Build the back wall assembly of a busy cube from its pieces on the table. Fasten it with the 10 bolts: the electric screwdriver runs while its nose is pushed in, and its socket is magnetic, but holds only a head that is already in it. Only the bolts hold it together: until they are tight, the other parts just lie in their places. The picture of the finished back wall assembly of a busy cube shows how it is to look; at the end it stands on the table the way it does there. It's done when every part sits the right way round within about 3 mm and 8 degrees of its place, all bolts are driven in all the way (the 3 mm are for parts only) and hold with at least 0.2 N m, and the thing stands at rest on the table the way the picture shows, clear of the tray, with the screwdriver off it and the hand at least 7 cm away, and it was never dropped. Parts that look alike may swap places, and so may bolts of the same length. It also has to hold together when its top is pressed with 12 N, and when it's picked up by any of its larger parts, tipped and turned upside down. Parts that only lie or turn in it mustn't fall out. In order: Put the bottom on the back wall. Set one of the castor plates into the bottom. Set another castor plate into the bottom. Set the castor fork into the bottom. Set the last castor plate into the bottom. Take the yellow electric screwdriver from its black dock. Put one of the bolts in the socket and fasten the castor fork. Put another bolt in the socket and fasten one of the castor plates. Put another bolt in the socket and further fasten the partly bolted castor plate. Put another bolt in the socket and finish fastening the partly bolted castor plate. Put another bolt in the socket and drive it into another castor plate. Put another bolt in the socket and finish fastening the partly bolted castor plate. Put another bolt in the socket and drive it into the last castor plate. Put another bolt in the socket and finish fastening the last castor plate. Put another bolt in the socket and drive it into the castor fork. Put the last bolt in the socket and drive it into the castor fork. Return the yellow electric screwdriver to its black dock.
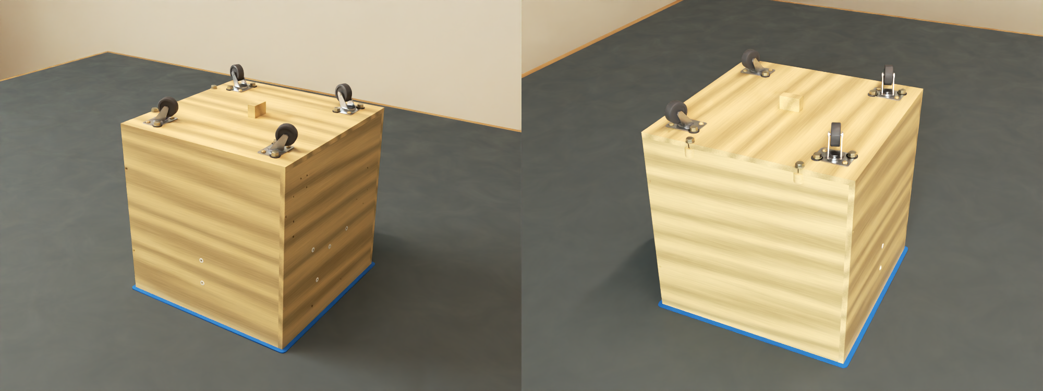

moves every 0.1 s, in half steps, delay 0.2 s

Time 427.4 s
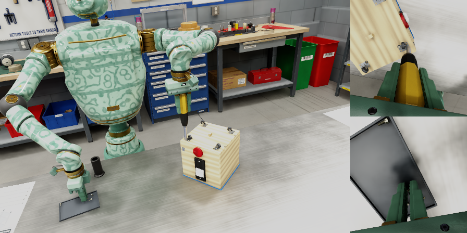C527 R393679435501600500486500599006e341585466 L502604463499600499404499471028e532552528

R494502498500466500500
R494500498500464500500
R494500498500466500500
R496500499500468500500
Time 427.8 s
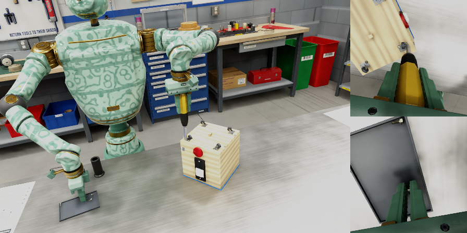C527 R392679435501600500466500594006e340585466 L502604463499600499404499471028e532552528

R496500499500478500500
R497500501500488500515
R499500502500496500505
hold
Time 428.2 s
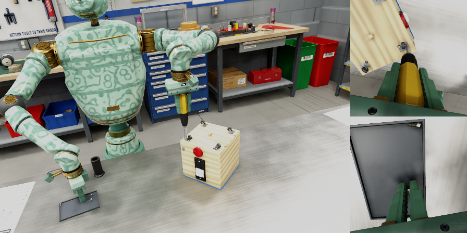C527 R392679434501600500448500585006e339585466 L502604463499600499404499471028e532552528

R500500500
hold
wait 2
R502496501
R502490501
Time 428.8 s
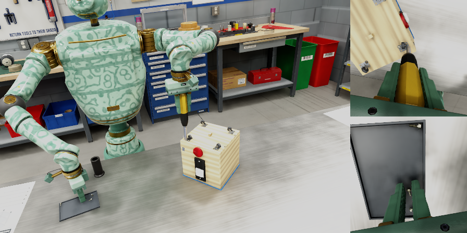C527 R392679434501600500447500585011e339585466 L502604463499600499404499471028e532552528

R500482500
R500476500
R503472499
R504470501
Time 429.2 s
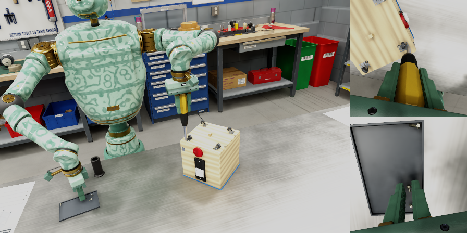C527 R392676435501600500447500585011e338584466 L502604463499600499404499471028e532552528

R502476501
R502484501e499484496
R501494503
hold
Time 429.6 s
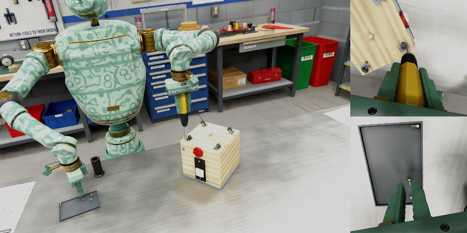C527 R392671434501600500447500585011e336581465 L502604463499600499404499471028e532552528

hold
hold
hold
hold
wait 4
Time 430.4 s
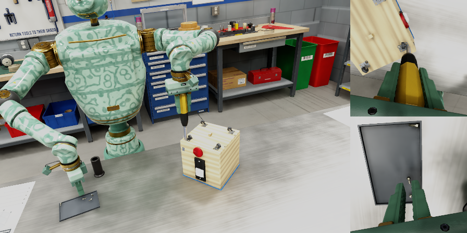C527 R392670435501600500447500585011e336579465 L502604463499600499404499471028e532552528

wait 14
R500500500500500500503
R502502501
R505508504500500500495
R510516507500502500500
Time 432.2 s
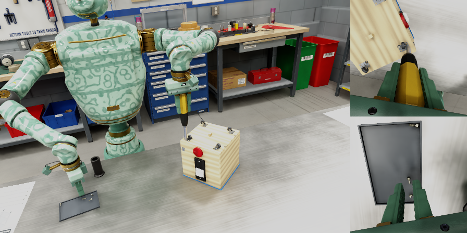C527 R392670435501600500447500585014e336579465 L502604463499600499404499471028e532552528

R512520508502504501500
R511522505502504501500
R509520505501504498500
R504518501
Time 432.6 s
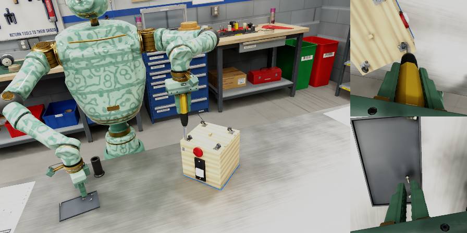C527 R394674436500600501448499586008e339582465 L502604463499600499404499471028e532552528

R502516501
R500512500
R500506500
R500502500
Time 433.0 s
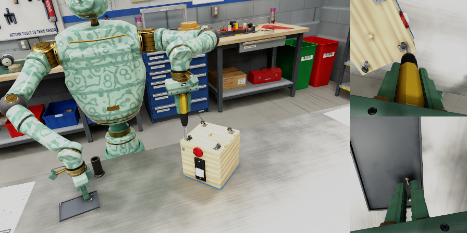C527 R395678436501600501450499586008e341584466 L502604463499600499404499471028e532552528

R500502500
R500500500500500500503
R500500500500500500503
R500500500500500500495
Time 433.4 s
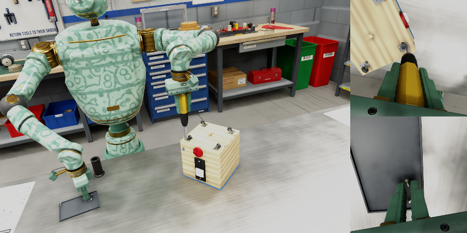C527 R395679436501600501450500586008e341585466 L502604463499600499404499471028e532552528

hold
hold
R498500499
R496500499
R496502499
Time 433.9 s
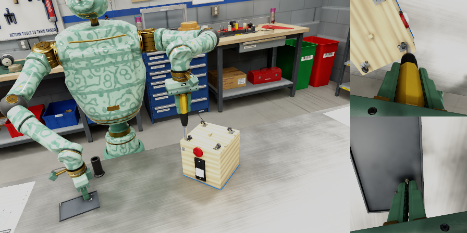C527 R395679436501600501450500586003e341585466 L502604463499600499404499471028e532552528

R500502500
hold
hold
R500500500499500502495
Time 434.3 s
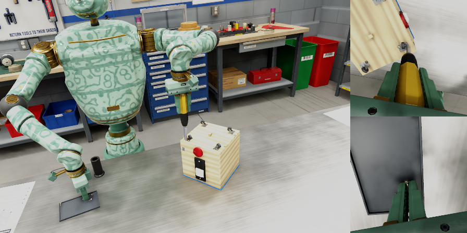C527 R395679436501600501450500586003e340585466 L502604463499600499404499471028e532552528

hold
R500500500500500500500
hold
hold
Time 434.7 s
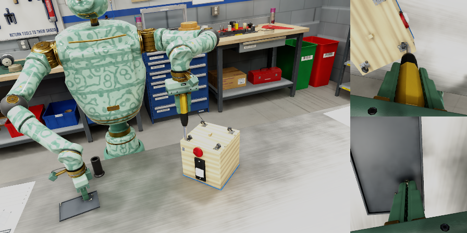C527 R395679436501600501449499586001e341585466 L502604463499600499404499471028e532552528

hold
hold
hold
hold
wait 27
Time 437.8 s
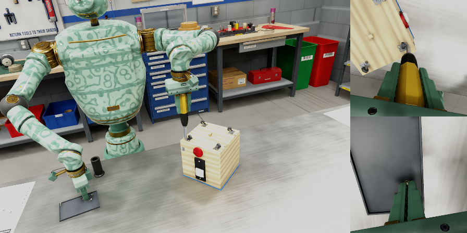C527 R395679436501600501450499586001e341585466 L502604463499600499404499471028e532552528

hold
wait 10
R502496501
R502490501501498498500 L499506502
R511478504500488494500 L499500502
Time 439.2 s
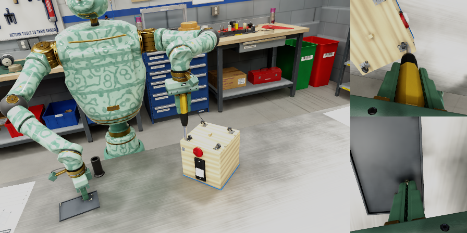C527 R395679436501600501450499586001e341585466 L502604463499600499404499471028e532552528

R527466508498474485500 L501494503
R544454514497458476500 L501484503
R561448519495442467500 L499472502
R571446522492434464500 L492456504
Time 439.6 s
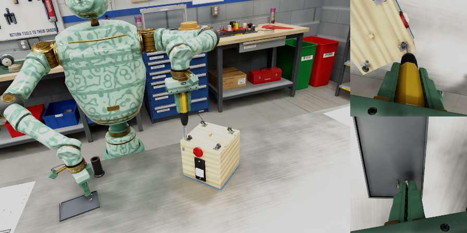C527 R399674437509600501438505579001e338583466 L502603463498600499404498471028e533551528

R575448523487432460500 L483452507
R576450524483434459500 L474452511
R578454526477436459500e494510506 L462454515
R579456529471438460500 L461464517
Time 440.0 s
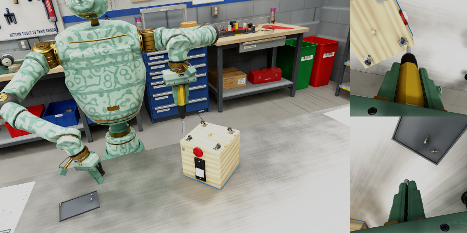C527 R415662442534594504413530539001e333583466 L500594464499600499404499471028e532547528

R579456529467440458500 L471476514
R579460530465442458500 L482488509
R577462530461446457500 L494494505
R579462529455450457500
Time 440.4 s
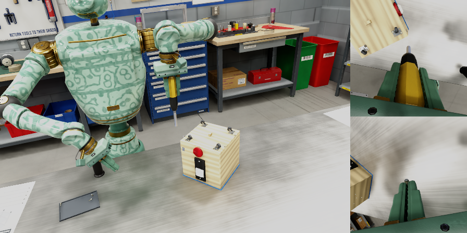C527 R432652448558581505420559489001e333586468 L493588467499600499404499471028e531542527

R580464525451454456500
R584466526448456457500
R582466525447460456500
R580464527443466455500
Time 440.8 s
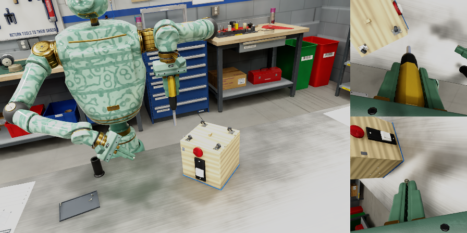C527 R447644454577564507449568447001e337594472 L492588468499600499404499471028e531541527

R577464528441472455500
R577462530438476456500
R575458527436480455500
R573458527443486461500
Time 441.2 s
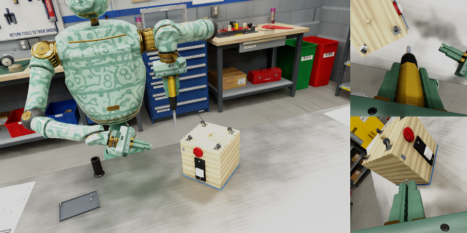C527 R466636461593536508491543410001e346606479 L492588467499600499404499471028e531542527

R575456529453490469500
R565462526469494478500
R548472521485498489500
R527484513495500496500
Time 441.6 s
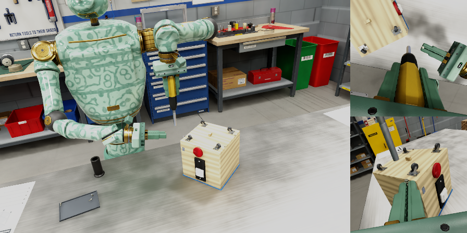C527 R482627467599514508508505400001e361616491 L492588467499600499404499471028e531542527

R510494507
hold
R499498502
hold
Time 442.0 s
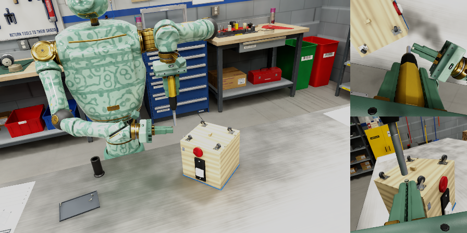C527 R487624469599511508508501400001e367617494 L492588467499600499404499472028e531542527

hold
R499500502
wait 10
L497496501
L494498500
L487498500
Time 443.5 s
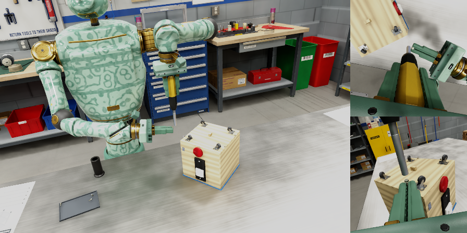C527 R487624469599511508508501400001e367617494 L492588467499600499404499471028e531542527

L485500502
L487502500
L492504500
L496504501
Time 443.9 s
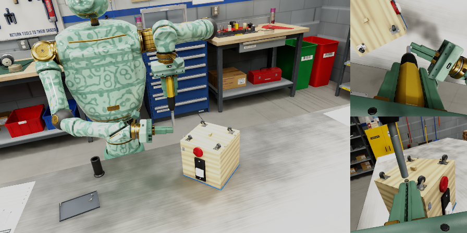C527 R487624469599511508508501400001e367617494 L490588467499600499404499472028e530541526

L499506502
L499508502
L500510500
L499512502
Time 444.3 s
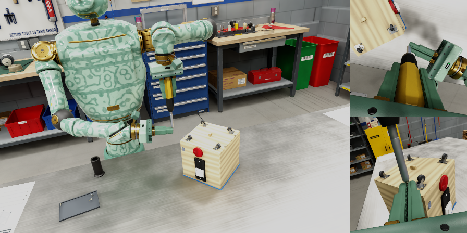C527 R487625469599512508508501400001e367617494 L489589467499600499404499471028e530542526

L499510502
L499508504
hold
L499504502
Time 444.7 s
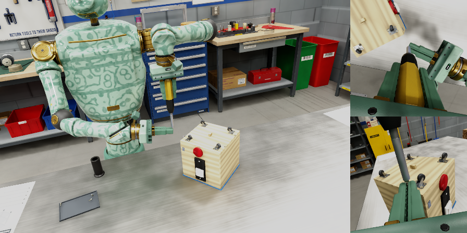C527 R487625469599512508508501400001e367616493 L489590467499600499404498472027e530543526

L497504501
L498504499
hold
L502500501
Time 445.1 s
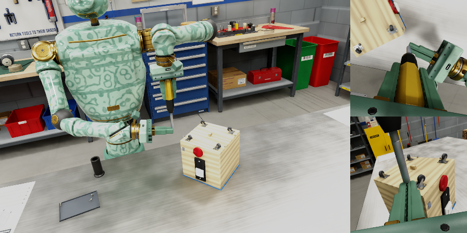C527 R487625469599512508508501400001e367616493 L489591467499600499404499471028e530543526

L502496501
R499494502 L499494502
hold
hold
